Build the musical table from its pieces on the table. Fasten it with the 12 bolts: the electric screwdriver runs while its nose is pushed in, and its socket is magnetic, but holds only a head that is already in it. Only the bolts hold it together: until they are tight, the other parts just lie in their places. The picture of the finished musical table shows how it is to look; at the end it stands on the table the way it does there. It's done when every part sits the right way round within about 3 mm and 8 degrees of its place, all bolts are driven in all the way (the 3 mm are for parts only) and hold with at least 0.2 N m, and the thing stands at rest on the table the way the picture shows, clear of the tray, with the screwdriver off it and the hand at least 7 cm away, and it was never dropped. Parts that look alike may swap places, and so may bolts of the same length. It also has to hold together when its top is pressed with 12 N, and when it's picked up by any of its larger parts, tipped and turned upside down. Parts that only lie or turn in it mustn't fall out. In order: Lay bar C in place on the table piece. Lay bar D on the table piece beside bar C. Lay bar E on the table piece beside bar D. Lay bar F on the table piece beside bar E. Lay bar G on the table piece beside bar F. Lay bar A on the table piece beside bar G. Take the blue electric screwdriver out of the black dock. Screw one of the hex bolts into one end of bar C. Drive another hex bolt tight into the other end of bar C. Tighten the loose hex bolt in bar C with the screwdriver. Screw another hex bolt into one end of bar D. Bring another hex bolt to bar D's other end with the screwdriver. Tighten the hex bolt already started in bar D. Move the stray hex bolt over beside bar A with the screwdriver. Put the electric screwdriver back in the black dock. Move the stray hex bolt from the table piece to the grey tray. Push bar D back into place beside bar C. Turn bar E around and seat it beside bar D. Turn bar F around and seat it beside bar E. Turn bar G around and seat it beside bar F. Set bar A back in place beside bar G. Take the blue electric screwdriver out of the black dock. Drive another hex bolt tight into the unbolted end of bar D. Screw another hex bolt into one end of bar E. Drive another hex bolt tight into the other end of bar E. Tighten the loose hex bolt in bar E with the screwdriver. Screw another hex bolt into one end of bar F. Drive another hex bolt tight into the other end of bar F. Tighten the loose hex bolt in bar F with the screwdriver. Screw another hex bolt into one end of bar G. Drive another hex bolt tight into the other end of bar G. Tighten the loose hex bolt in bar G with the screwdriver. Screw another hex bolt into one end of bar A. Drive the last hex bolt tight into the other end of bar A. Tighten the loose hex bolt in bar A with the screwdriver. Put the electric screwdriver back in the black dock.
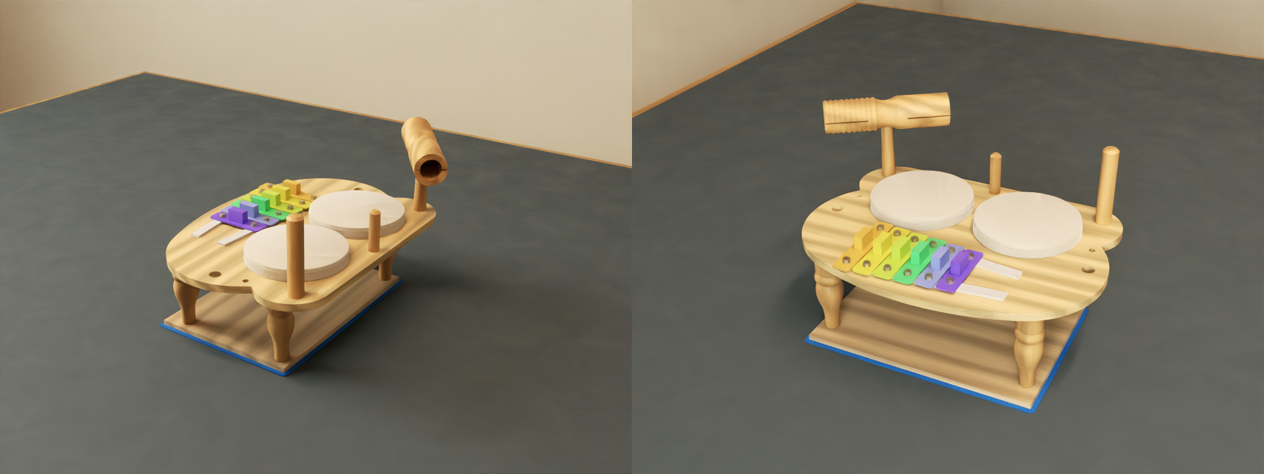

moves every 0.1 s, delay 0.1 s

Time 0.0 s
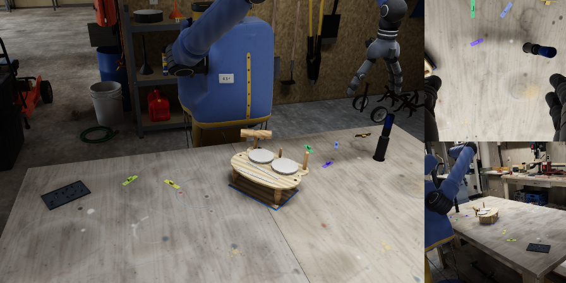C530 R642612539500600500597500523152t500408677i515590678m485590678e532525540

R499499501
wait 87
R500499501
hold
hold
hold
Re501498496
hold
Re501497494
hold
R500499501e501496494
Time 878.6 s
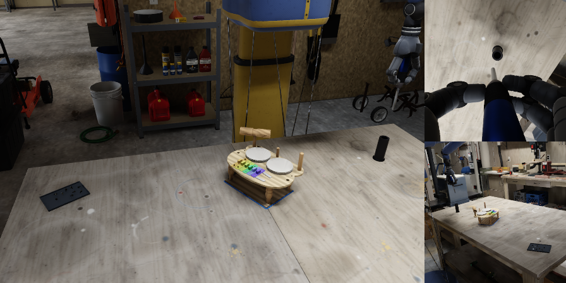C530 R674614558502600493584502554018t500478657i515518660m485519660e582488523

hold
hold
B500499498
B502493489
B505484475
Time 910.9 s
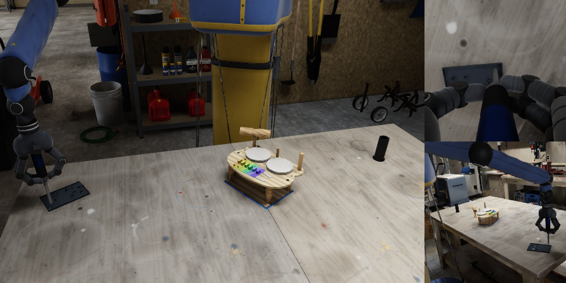C530 R359670483506599490414500450015t500479658i515515660m485516660e356534590

R500503521481518492500
R501504522479518493500
R504505522479518494500
R506505520479517495500
R508505517482515497500e494521549
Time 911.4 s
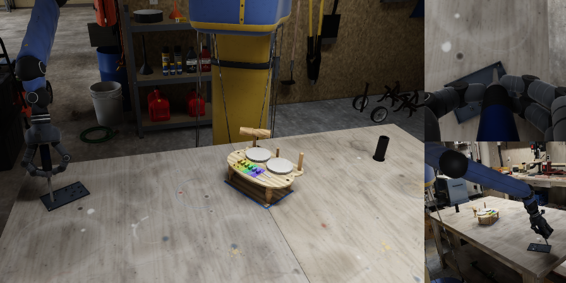C530 R359672493509589455402500481015t500479658i515515660m485516660e341541627

R508505514485512499500e499524539
R508506511486511500500
R510508512484513501500
R514509514480516502500
R516511515479518503500
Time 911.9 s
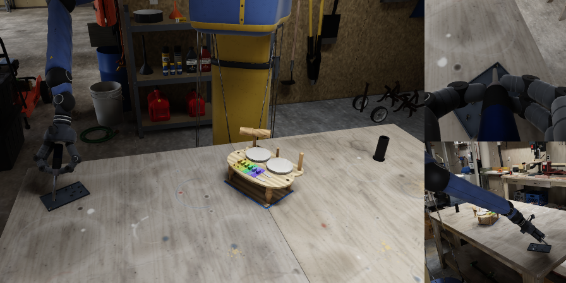C530 R363676500493570429400500510014t500479658i515515660m485516660e340555650

R516512512480517504500
R517513509482516505500
R517514507484515506500
R514513505486513506500
R511510504489510505500
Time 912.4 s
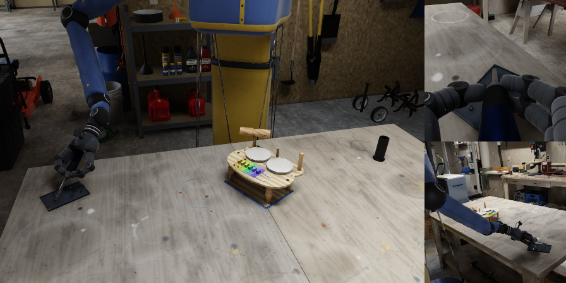C530 R369682504469547417407501536014t500479658i515515660m485516660e350574651

R507506503493507504500
R504502501496504503500
Rt500517489
hold
hold
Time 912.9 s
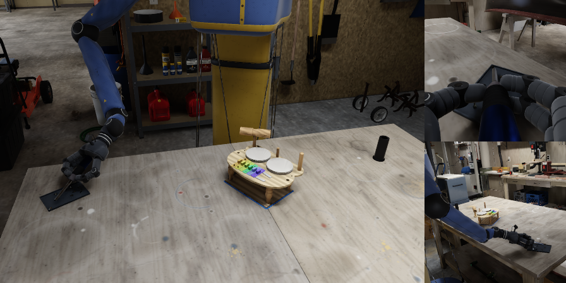C530 R372685505458535417411501545014t500479657i515515660m485516660e358586648

Rm500486492
hold
hold
hold
hold
hold
hold
Ri500488494
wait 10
Rt500517490
hold
hold
hold
hold
hold
R501498500
R500499498
R500499497
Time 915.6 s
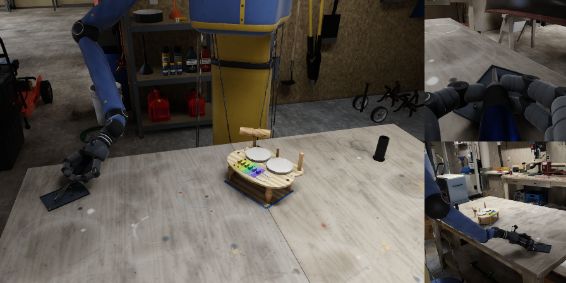C530 R371686504458535417411500545014t500479657i515515660m485516660e359586648

R500499496
R499499496
R499499498
R500500500501500500500
R501500500
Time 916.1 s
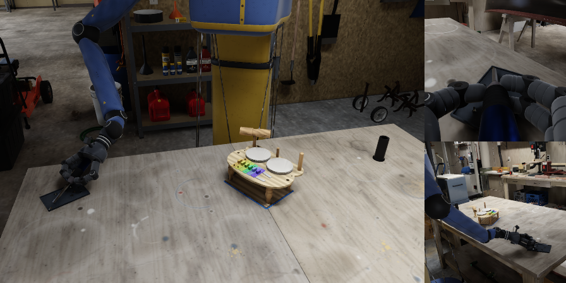C530 R371687502458535417411500545014t500479657i515515660m485516660e359587647

R501500500e500499496
hold
R501500500
Rm500485492
R501500502
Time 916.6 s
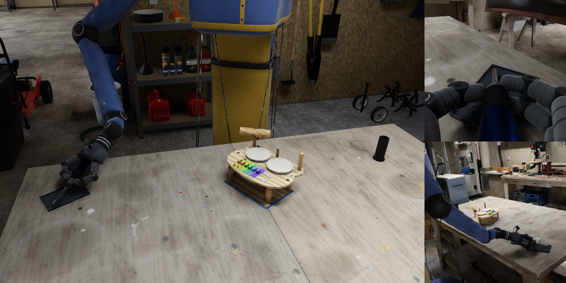C530 R371688502458536417411500545014t500479657i515515660m485516660e359587646

hold
R501499502
R501499501
hold
R502499500
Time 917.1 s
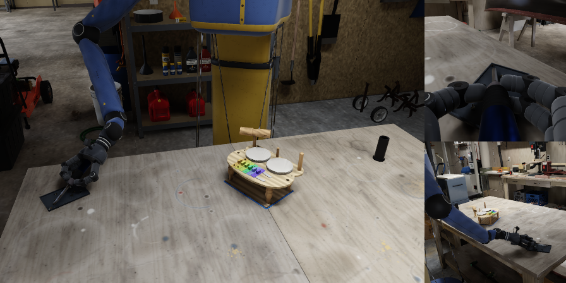C530 R370688502458536417411500545014t500479657i515515660m485516660e359587646

R502500500
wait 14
Rt500517491
hold
R501498499
R500499497
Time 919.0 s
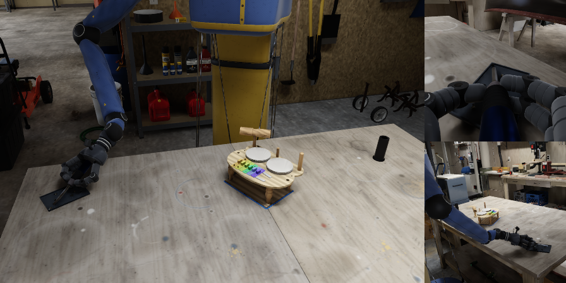C530 R371689502458535417411500545014t500479658i515515660m485516660e360587646

R499499497m500485491
R498499498
R498499497
R498499497
R499499497i500487494
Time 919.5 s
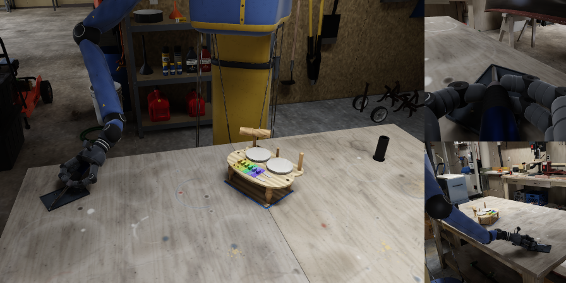C530 R369689500458535417411500545014t500479658i515515660m485516660e360588645

R500499497
R500499497
R499499497
R499499496
hold
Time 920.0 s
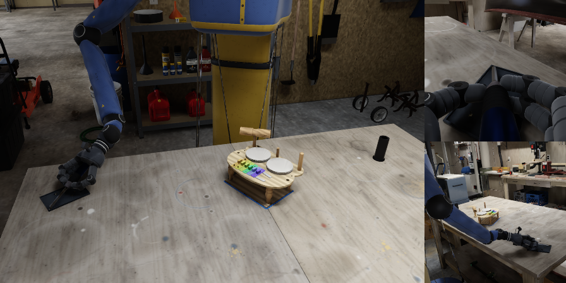C530 R369690499458535417411500545014t500479657i515515660m485516660e361588644

R500499497
R501499497
R501499496
R500499497
R500499497
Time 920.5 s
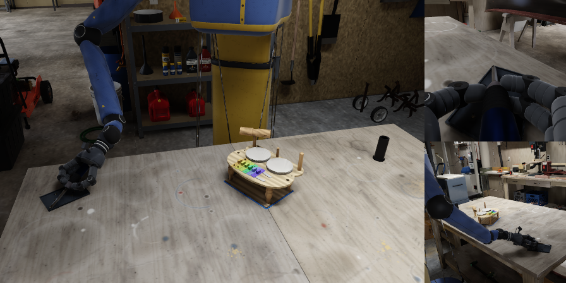C530 R369690498458535416411500545014t500479657i515515659m485516660e361589644

R501498497
R501498497t500516491
R501499497e499498495
hold
R499500497
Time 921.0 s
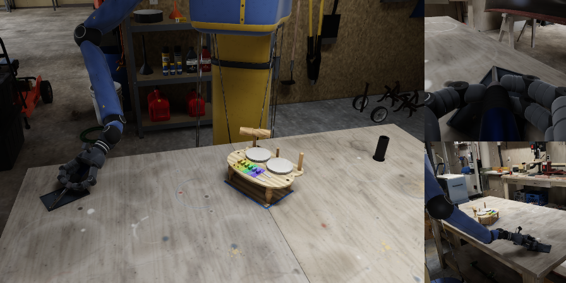C530 R370690498457535417411500546014t500479657i515516659m485516660e362589643

R498500496
R498500495
Rt500516492
R498500495
hold
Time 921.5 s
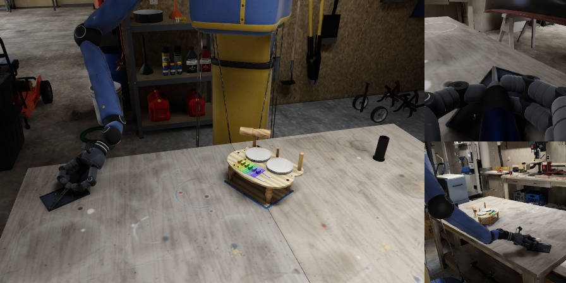C530 R370690497457535417411500546014t500479657i515515659m485516659e362589642

Ri500486493m500486493
hold
hold
hold
hold
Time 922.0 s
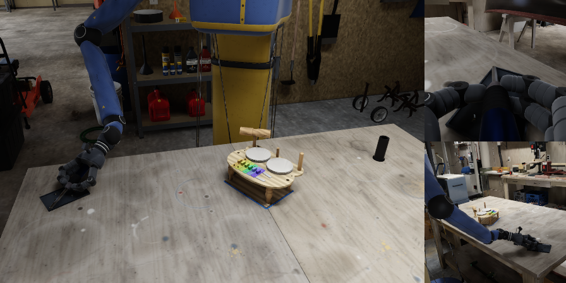C530 R369690497457535416411500546014t500479657i515516659m485516659e362589642

hold
hold
R499499498
R500498500
R500497503t500516491
R500495506
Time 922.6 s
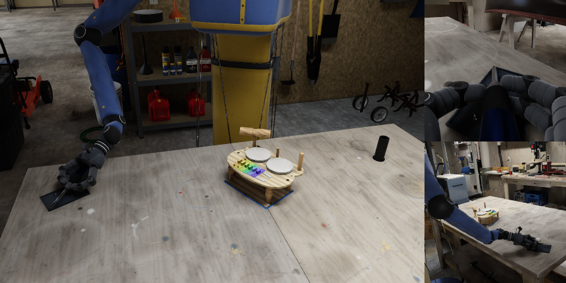C530 R370690497457535416411500545014t500479657i515516659m485516660e362589643

R498493511
R498492514
R499493511
Re498496500
hold
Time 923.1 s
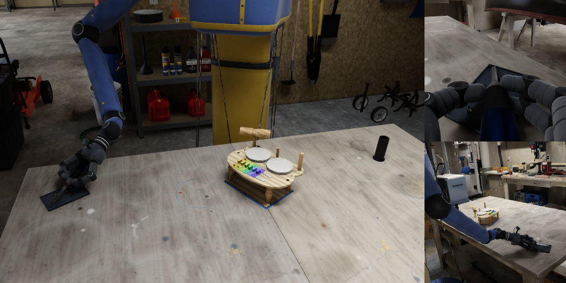C530 R369688502458536417411500545014t500479657i515515659m485516660e359586647

hold
hold
hold
hold
hold
hold
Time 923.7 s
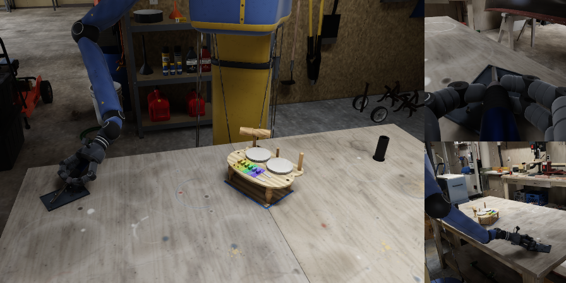C530 R369687503458536417411500545014t500479657i515515659m485516660e359586647

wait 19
R502499499
R502500497
R502500496
R501500496
R502500497
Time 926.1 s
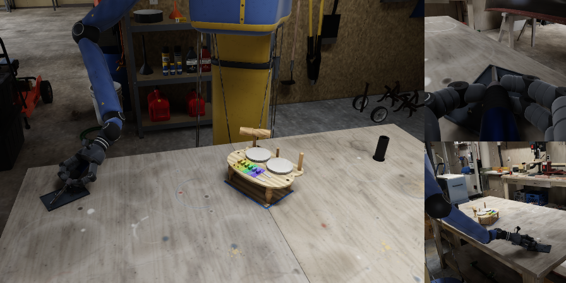C530 R369688501458536417411500545014t500479657i515515659m485516660e359586646

R502500497
R502500498
R502500499
R502500501
R501498501
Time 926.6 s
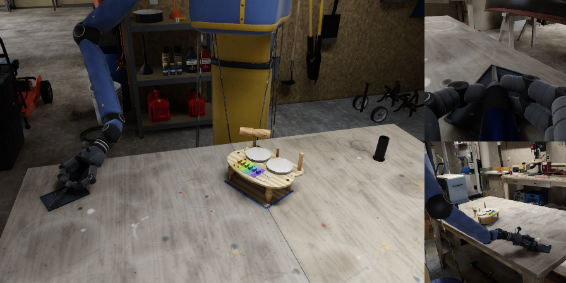C530 R369689499458535417411500545014t500479657i515515659m485516660e361588645

hold
hold
hold
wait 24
R501499500
R500499499m500485492
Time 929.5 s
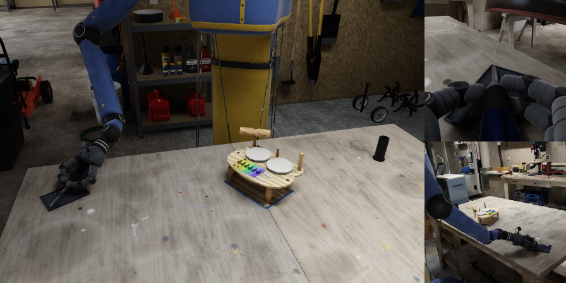C530 R369689499458535417411500545014t500479657i515515659m485516660e361588645

R499499497
R499499497
R500498497
R501498497
R502499497
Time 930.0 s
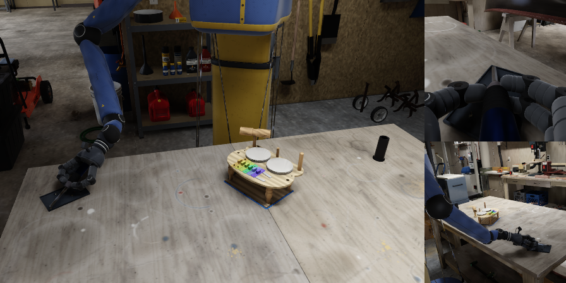C530 R369689499458535417411500545014t500479657i515515659m485516660e361588644

R502499497
R501498497
R501498497
R501499497
R501499497
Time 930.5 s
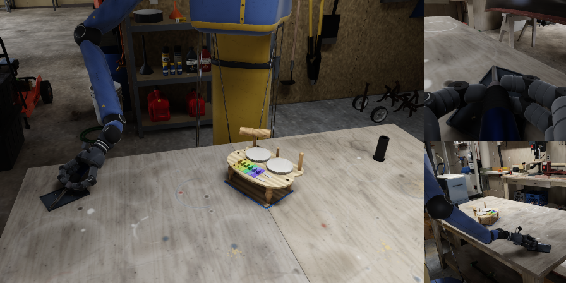C530 R370689498457535417411500546014t500479657i515516659m485516660e361589644

R501499497
R501499497
R500499497
R500500497
R499500496
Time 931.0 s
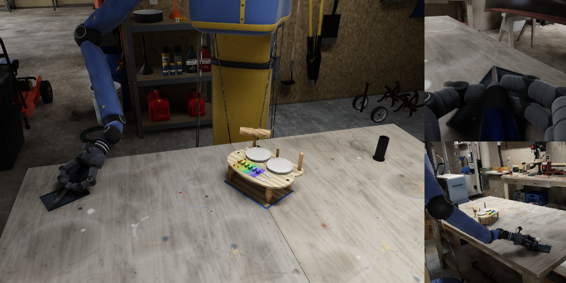C530 R370690497457535417411500546014t500479657i515516659m485516660e362589643

R499500496
hold
hold
R500500496
hold
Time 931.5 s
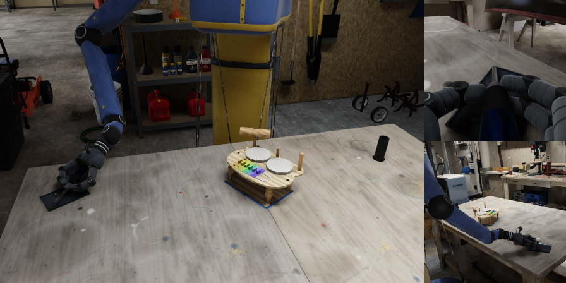C530 R369690497457535417411500546014t500479657i515516659m485516660e362589643

Rm500486492
hold
R500499497
hold
hold
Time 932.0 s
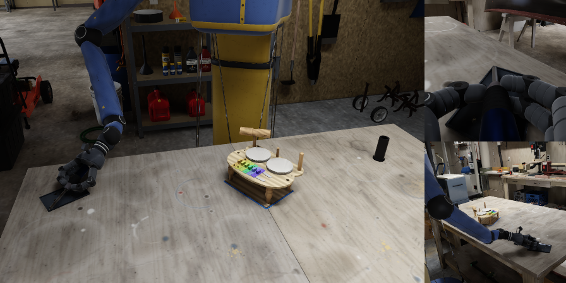C530 R369690497457535417411500546014t500479657i515516659m485516660e362589643

R500499498
R500498500
R501496503
R500494506
R499493511
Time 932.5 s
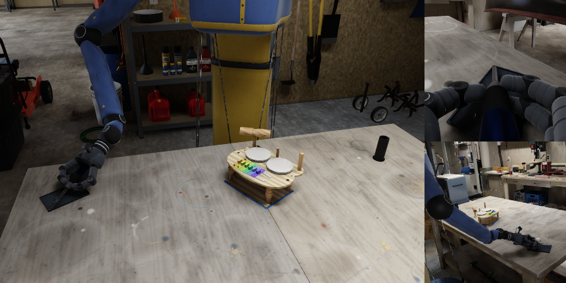C530 R370689498457535417411500545014t500479657i515516659m485516660e362589644

R501491517e492491509
R502491515
R502494507
hold
R501498500
